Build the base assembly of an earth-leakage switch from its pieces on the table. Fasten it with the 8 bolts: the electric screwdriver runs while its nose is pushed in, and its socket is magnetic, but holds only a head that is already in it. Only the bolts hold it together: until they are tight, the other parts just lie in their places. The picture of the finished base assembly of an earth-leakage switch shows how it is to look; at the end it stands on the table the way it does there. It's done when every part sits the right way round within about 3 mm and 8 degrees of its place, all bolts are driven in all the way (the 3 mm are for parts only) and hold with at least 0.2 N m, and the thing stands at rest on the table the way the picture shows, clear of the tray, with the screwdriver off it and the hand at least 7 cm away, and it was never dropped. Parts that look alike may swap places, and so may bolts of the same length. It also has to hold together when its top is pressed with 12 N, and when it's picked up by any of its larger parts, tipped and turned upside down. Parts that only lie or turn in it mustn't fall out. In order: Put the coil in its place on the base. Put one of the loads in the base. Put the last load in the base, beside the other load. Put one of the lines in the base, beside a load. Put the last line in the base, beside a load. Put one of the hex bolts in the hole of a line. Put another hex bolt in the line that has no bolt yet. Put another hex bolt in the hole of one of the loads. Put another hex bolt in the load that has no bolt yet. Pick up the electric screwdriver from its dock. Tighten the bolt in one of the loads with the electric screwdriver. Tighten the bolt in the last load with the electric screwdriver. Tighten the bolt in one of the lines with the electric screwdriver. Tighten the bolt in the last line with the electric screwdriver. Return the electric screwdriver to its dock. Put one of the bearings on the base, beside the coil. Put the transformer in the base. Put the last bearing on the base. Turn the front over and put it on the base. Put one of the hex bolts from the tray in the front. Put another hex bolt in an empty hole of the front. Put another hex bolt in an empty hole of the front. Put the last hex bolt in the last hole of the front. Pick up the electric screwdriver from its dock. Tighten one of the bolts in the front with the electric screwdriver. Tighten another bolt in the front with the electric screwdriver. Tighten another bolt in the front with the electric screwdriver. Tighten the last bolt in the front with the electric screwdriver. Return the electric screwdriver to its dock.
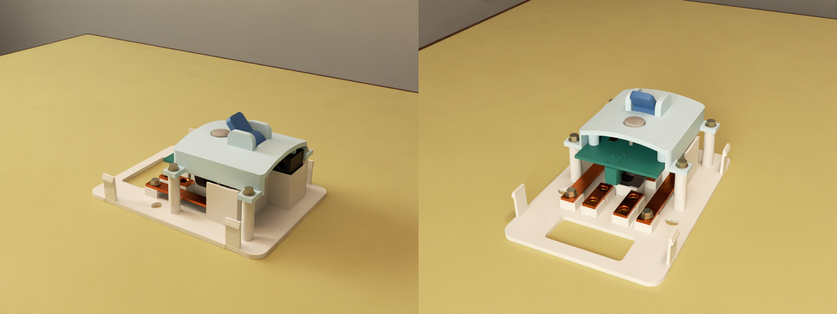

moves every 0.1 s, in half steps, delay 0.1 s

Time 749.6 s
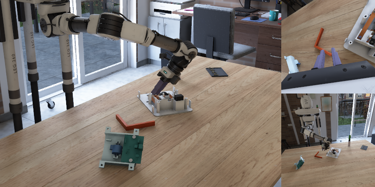C523 R513667649443582503552533579022e472586613

R478494430483556497500
R477494431484556500500e445478464
R476494433484556500500
R476496433485556503500
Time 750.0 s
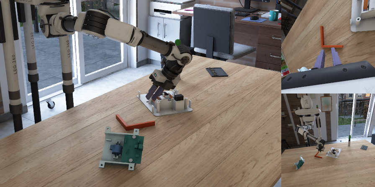C523 R508666634449584515579540546022e460581604

R476496433488556505500e450484474
R476496433487556506500
R474496432488556509500
R476496433490556510500
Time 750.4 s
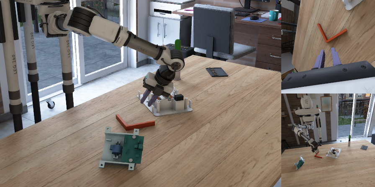C523 R502665620455585527589546505022e449578598

R476496433491556511500e453512478
R475494431490554513500
R474494432493554517500
R476494433494556519500
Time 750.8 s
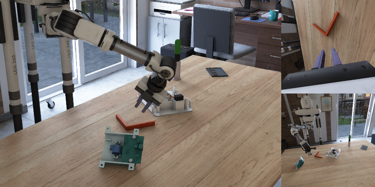C523 R496664603462583541575554461022e437580593

R476494433494556519500
R477492431495554520500e475524488
R474494432496552523500
R474496432497552526500
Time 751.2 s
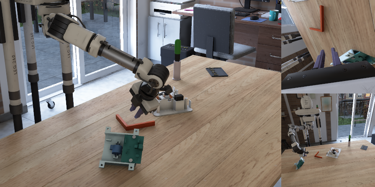C523 R492663590468579551548561437022e433583591

R476494433498552527500
R478494434498548527500
R481496441499542525500
R484500452500536523500
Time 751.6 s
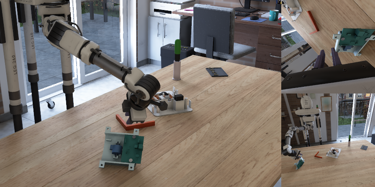C523 R487661576474574561509565425022e432589590

R486514464501526519500
R491526476500516512500
R495528488500508504500
R499522495
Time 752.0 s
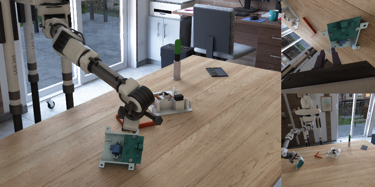C523 R484665568477571567488566426022e437598591

R500512500500500500500
hold
hold
hold
hold
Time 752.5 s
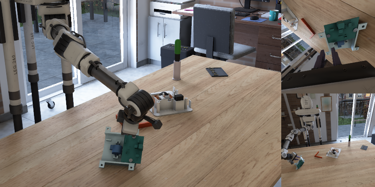C523 R484667568477571566488566426022e437599591

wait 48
R498504503
R496512511
R492520518
R491526525
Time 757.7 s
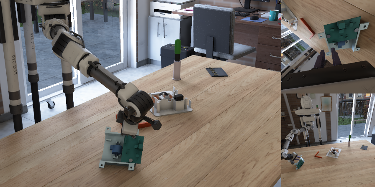C523 R484669570476571566488566426022e436599590

R490530526
R490530526
R492524523
R494518515
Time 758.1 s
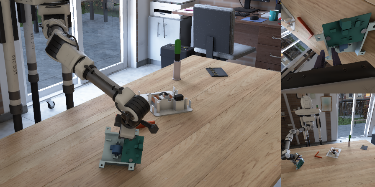C523 R481675576477571567488566426022e429599588

R494512510e488510497
R498508508
R499506506e492510498
hold
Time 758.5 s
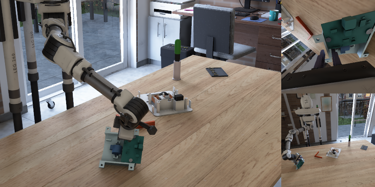C523 R481677578477571567488566426022e427601588

hold
hold
R500500500500500500478
hold
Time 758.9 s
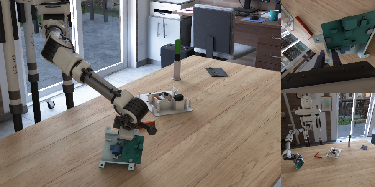C523 R480677578477571567488566426022e427601588

hold
hold
hold
hold
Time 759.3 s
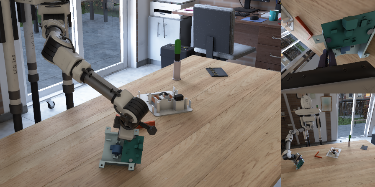C523 R481677578477571566487565425006e427601588

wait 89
R500496500
R500488500
R500474500500500500500
R500462500
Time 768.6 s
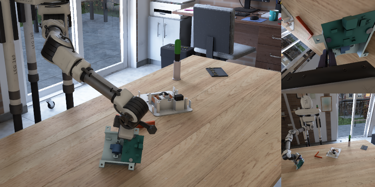C523 R481675578477571566487566426006e426599588

R497464501493496496500
R494480503487492490500
R491496504480490482500
R489510503472486477500e442452497
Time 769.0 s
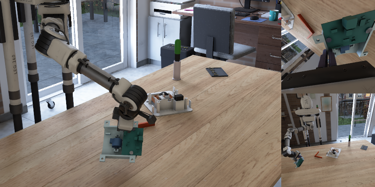C523 R479671579479578558496559419005e419592587

R486516504467482474500
R488516505464482475500
R486516504463482476500
R487514502462480478500e451452509
